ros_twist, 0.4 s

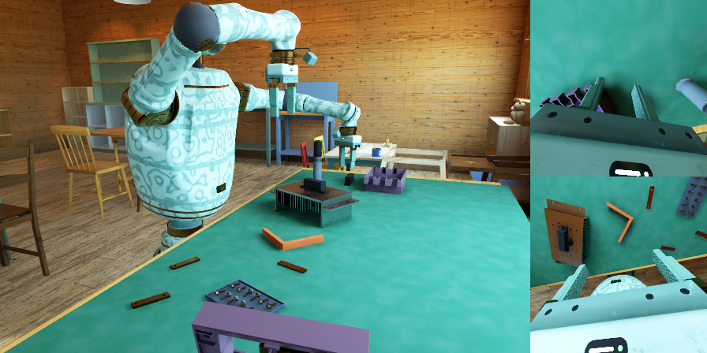R 405 -73 374, 0 0 -100, 0 -100 0, 110. L 455 509 119, 0 0 -100, -83 56 0, 48. Base. Camera 803 -1062 445, -41 88 -23, 91 41 -1

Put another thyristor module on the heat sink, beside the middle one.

right_twist: {linear: {x: 0.000, y: 0.000, z: 0.000}, angular: {x: 0.00, y: 0.00, z: 0.00}}
right_gripper: {position: 0.110}
left_twist: {linear: {x: -0.024, y: 0.223, z: -0.044}, angular: {x: -0.01, y: -0.01, z: 0.84}}
left_gripper: {position: 0.048}
cmd_vel: {linear: {x: 0.000, y: 0.000}, angular: {z: 0.000}}
